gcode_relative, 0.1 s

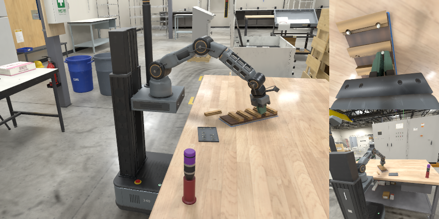R 662 -97 43, 26 19 -95, 59 -81 0, 6. Base. Camera 471 -1516 616, -23 89 -38, 97 24 -3

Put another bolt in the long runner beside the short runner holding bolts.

G91 G1 X0.3 Y-0.4 Z-0.6 A0.0 B0.0 C0.3 S0.0
